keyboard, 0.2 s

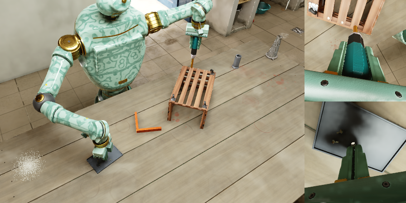R -214 1009 612, 0 100 0, 19 0 98, 2. L 233 737 1129, 0 100 1, -97 0 23, 29. Base. Camera 1038, 0 72 70, 100 -1 0

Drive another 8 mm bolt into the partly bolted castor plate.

R> d11 r19 w9 i1 q15 l2 x2 L> x29
